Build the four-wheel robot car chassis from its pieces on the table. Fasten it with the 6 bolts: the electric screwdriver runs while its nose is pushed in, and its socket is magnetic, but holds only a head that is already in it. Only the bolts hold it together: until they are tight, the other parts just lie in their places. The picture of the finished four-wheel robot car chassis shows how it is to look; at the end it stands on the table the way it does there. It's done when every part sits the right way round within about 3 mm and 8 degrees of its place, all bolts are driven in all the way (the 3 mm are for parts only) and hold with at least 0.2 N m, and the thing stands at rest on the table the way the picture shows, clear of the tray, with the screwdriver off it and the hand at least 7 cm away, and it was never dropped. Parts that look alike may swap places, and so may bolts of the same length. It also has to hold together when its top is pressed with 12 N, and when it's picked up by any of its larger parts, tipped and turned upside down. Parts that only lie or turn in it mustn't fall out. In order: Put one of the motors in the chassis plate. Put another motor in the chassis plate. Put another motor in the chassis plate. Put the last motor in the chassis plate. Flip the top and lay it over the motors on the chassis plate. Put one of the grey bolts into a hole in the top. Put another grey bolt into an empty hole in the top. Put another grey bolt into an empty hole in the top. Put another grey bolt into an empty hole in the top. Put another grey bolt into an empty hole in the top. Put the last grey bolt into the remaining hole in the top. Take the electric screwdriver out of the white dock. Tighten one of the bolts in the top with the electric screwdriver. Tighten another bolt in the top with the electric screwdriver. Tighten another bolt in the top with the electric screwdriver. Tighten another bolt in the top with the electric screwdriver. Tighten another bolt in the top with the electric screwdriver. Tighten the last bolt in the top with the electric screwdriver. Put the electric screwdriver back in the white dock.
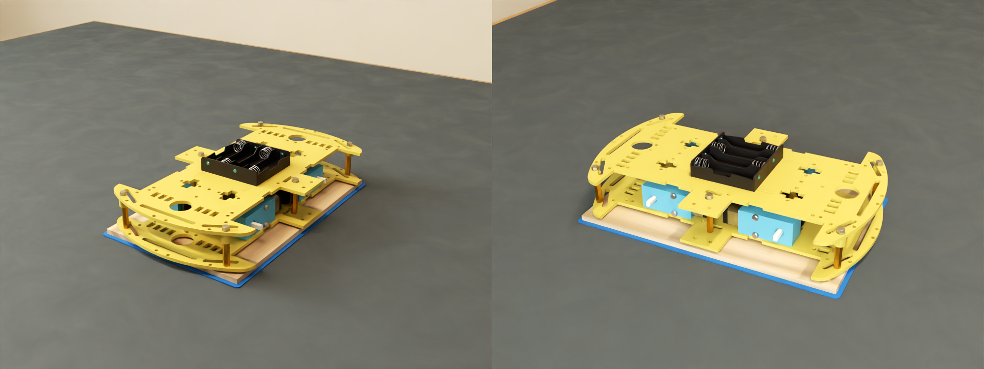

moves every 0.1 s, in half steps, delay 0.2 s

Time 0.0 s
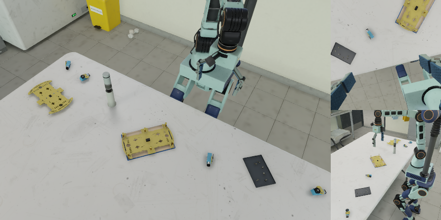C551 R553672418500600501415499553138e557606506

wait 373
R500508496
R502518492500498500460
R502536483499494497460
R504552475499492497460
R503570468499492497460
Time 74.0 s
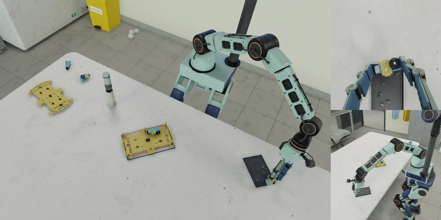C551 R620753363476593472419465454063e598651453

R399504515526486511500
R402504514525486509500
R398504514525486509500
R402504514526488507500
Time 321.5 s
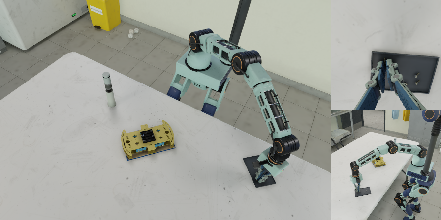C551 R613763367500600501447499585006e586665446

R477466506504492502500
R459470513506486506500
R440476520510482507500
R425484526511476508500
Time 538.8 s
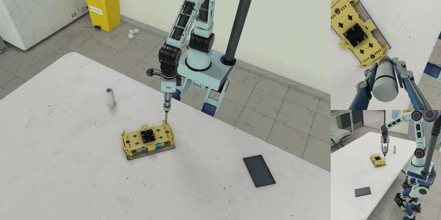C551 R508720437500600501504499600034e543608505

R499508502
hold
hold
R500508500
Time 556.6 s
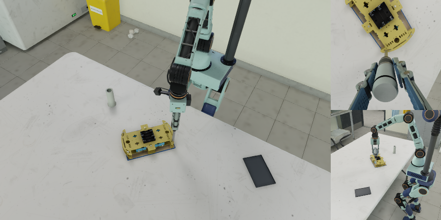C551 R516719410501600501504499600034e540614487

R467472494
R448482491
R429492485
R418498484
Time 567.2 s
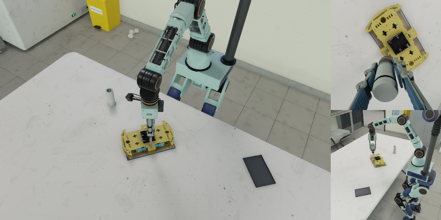C551 R490720402500600501504499600034e527623477

R488472498
R467470494
R449480489
R429492485
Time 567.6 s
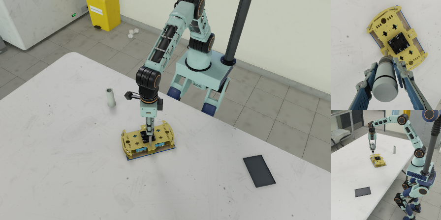C551 R488716401501600501504499600034e526623476

R419498482
R423502482
R438504485
R462506491
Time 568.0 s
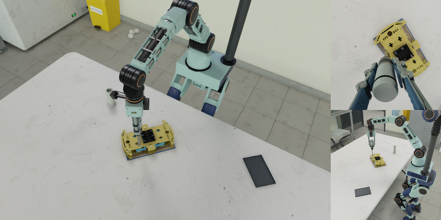C551 R472714398501600501504499600034e517632470

R481504497
R494502499
R498498499
hold
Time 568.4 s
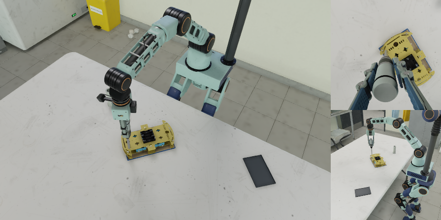C551 R465716396501600501504499600034e514636468

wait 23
R499498497
R498500490
R499504486
R497506485
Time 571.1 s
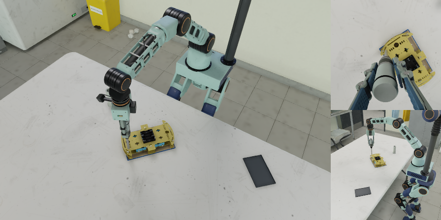C551 R464716396501600501504499600034e514637467

R497508489
R500508496
R500508500
R499506502
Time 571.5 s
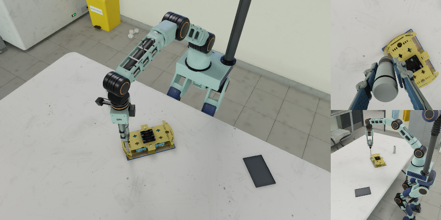C551 R464718393501600501504499600034e513639465

R496506503
R496510503
R496512503
hold
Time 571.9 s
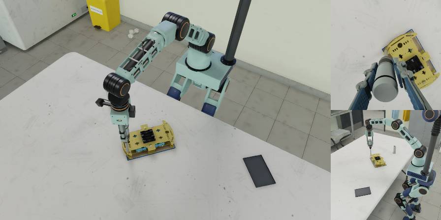C551 R464719393501600501504499600034e512639466

R499510502
hold
hold
hold
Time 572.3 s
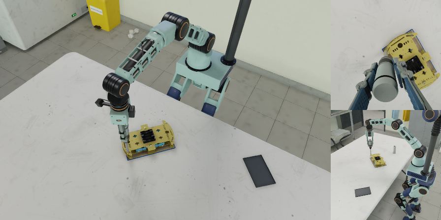C551 R464719393501600500503500600034e512639466

hold
hold
hold
R500510500
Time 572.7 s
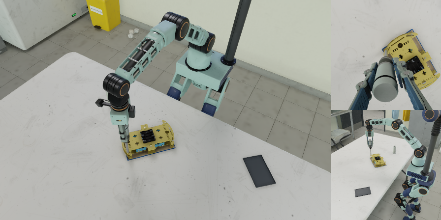C551 R464719393501600500503500600034e512639466

R500510500
hold
hold
R500510500
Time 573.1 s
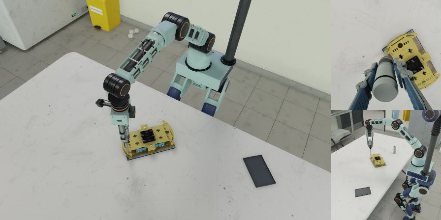C551 R464719393501600501503499600034e512639465

hold
hold
R500510500
hold
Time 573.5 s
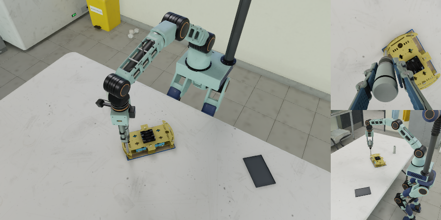C551 R464720393501600501503499600034e513639465

hold
hold
R500510500
hold
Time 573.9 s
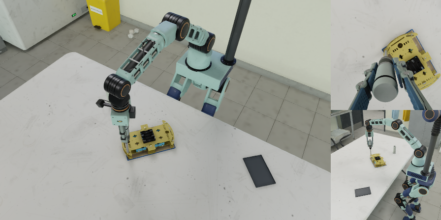C551 R464720393501600501503499600034e513640465

hold
hold
R500510500
hold
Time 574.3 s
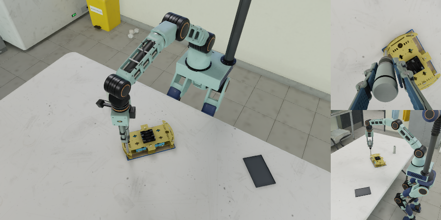C551 R464720393500600501503499600034e513640465

hold
hold
R500510500
hold
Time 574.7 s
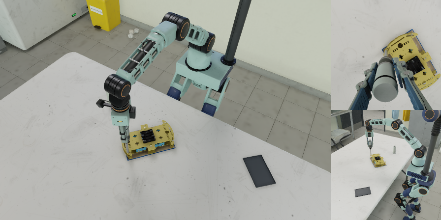C551 R464720393500600501503499600034e513639465

hold
R500510500
hold
hold
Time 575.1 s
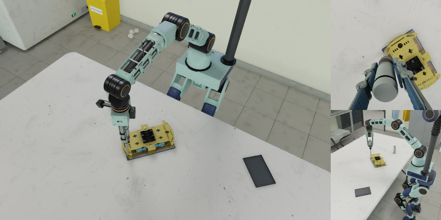C551 R464720393500600501503499600034e513640465

hold
R500510500
hold
hold
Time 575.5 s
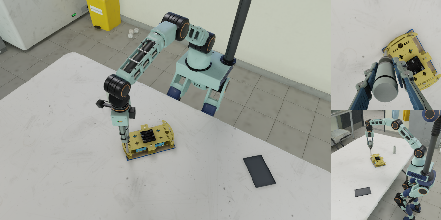C551 R464720393500600501503499600034e513639465

hold
R500510500
hold
hold
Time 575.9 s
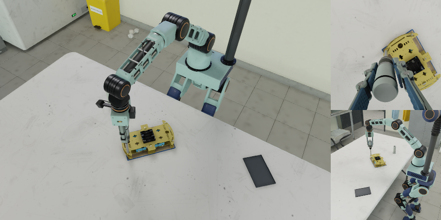C551 R464720393501600501504499600034e513640465

hold
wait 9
R500508500
R500504500
R500496500
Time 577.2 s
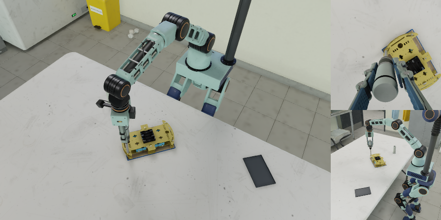C551 R464720393501600501504499600034e513639465

R500490500
R499482506
R496472516
R488470536
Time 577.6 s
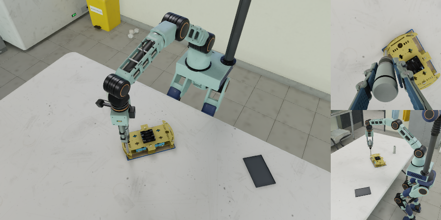C551 R464719393501600501504499600034e513639466

R477482551
R470490570
R469496576
R473500567
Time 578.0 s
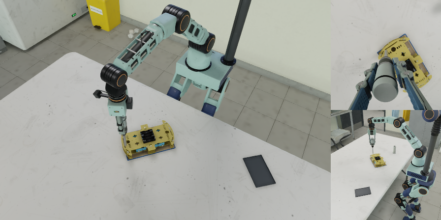C551 R459715404501600501504499600034e513632473

R479502552
R487504534
R493504517
hold
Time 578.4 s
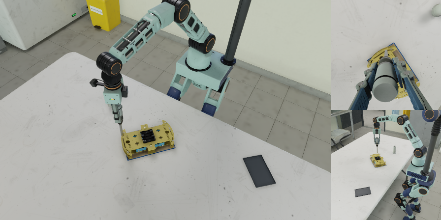C551 R455715416501600500504500600034e513627480

hold
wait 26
R502500505
R504502509
R506504514
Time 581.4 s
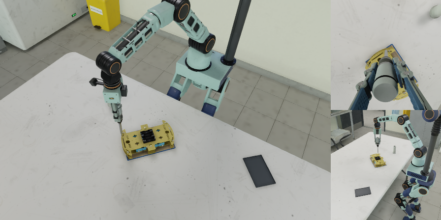C551 R454716417501600501504499600034e513627480

R506506514
R503508508
R501508503
R501508503
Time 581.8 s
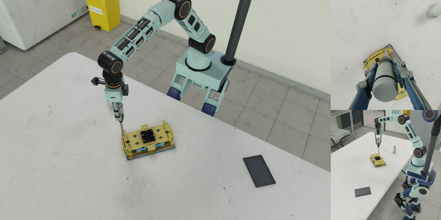C551 R455718419501600501504499600034e514626482

R501512503
R498512504
R498514504
hold
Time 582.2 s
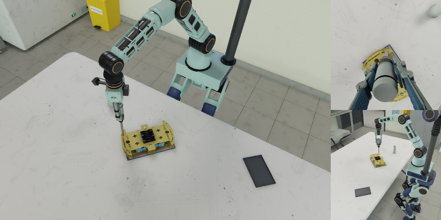C551 R455719420500600500504500600034e513626482

hold
R500510500
hold
hold
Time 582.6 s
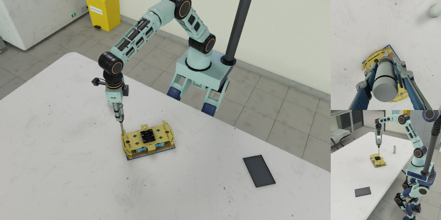C551 R455719420501600500504500600034e513626482

R499508502
hold
hold
hold
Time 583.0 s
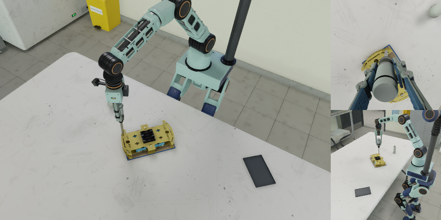C551 R455719420501600500504500600034e513626482

R500510500
hold
R500510500
hold
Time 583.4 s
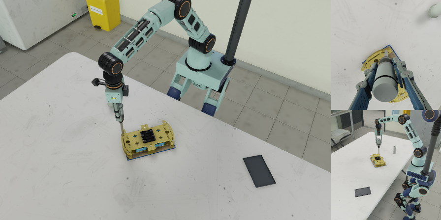C551 R455720420501600500504500600034e513626481

hold
R501510498
hold
hold
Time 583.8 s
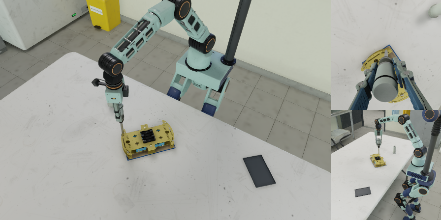C551 R455720420501600500504500600034e513626481

hold
hold
hold
hold
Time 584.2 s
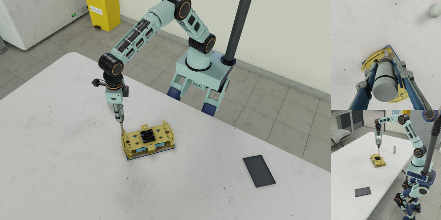C551 R455720420500600501504499600034e513626481

hold
hold
R500510500
hold
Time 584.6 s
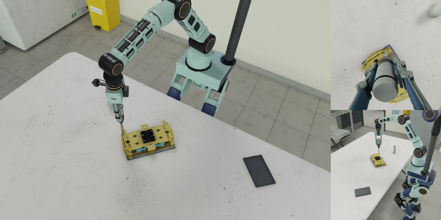C551 R455720420500600501504499600034e513626481

hold
hold
hold
hold
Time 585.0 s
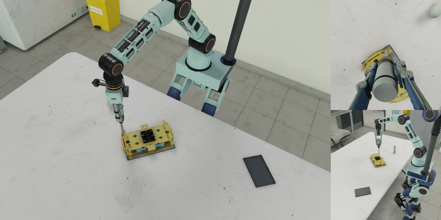C551 R455720420501600501504499600034e513626481

R501510498
hold
hold
hold
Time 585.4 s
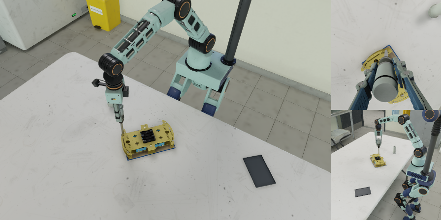C551 R455720420501600501504499600034e513626481

R500510500
R500510500
hold
hold
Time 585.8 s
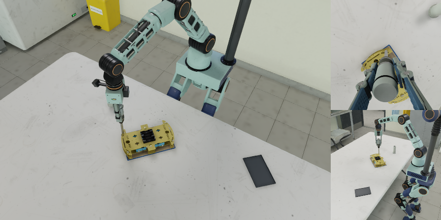C551 R455720420501600501503499600034e513626481

hold
hold
hold
R500510500
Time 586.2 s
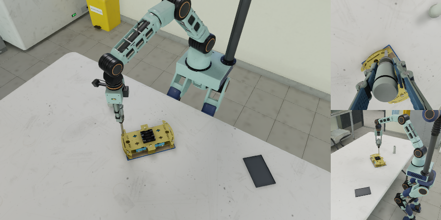C551 R455720420501600501504499600034e513626481

hold
R501510498
hold
hold
hold
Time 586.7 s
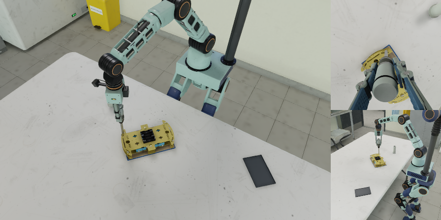C551 R455720420501600501504499600034e513626481

hold
hold
hold
hold
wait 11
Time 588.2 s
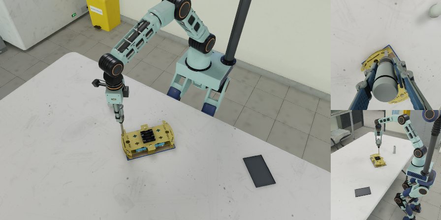C551 R455720420501600501504499600034e513626481

hold
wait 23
R500506500
R500500500
R501494498
